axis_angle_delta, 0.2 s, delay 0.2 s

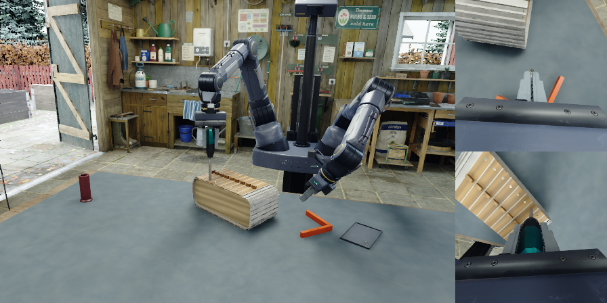R 508 -342 266, 2 2 -100, 35 -93 -1, 31. L 534 11 109, -28 -51 -81, -88 48 0, 2. Base. Camera 1608 -47 567, -94 -20 -28, -21 98 3

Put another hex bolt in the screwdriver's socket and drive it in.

right position: 0.0 0.0 -0.4; rotation: -0.60 -0.80 -0.08 0.3; gripper: 0.0
left position: 0.3 -3.0 1.2; rotation: -0.66 0.17 0.73 33.9; gripper: 0.0
